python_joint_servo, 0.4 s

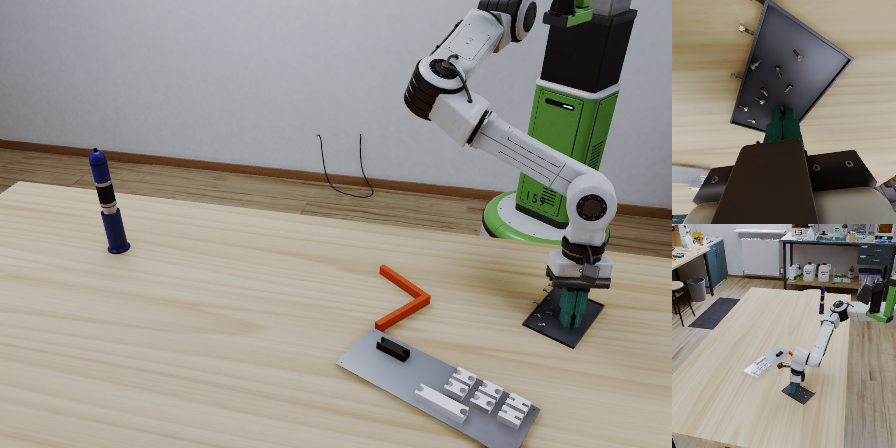R joints -11 82 -113 99 67 -65 -107, 676 451 22, 12 13 -98, -71 70 0, 6. Torso joints 387. Base. Camera 1517 776 721, -56 -64 -53, -75 66 0
arm.servo_j([-0.184, 1.425, -1.978, 1.732, 1.166, -1.138, -1.876])
arm.gripper.move(0.006)
torso.move(0.387)
base.move(0.000, 0.000, 0.000)

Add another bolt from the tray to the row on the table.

arm.servo_j([-0.181, 1.436, -1.968, 1.743, 1.177, -1.148, -1.876])
